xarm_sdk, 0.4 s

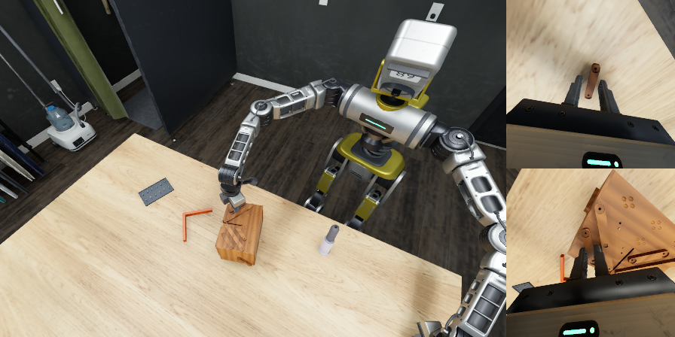R 586 -251 148, 0 0 -100, 23 97 0, 13. L 491 487 15, 0 -1 -100, 73 68 -1, 30. Base. Camera 867 160 1000, -43 -45 -78, -69 72 -3
right.set_servo_cartesian([585.7, -250.6, 148.4, 179.8, 0.2, 166.7])
right.set_gripper_position(100)
left.set_servo_cartesian([490.6, 487.0, 14.8, -179.3, 0.6, 133.1])
left.set_gripper_position(233)
base.move(0.0, 0.0, 0.0)

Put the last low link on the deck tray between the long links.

right.set_servo_cartesian([585.7, -250.6, 145.5, 179.9, 0.0, 166.8])
right.set_gripper_position(0)
left.set_servo_cartesian([491.5, 487.2, 13.0, -179.8, 0.3, 133.1])
left.set_gripper_position(1)
base.move(0.0, -0.1, 0.0)
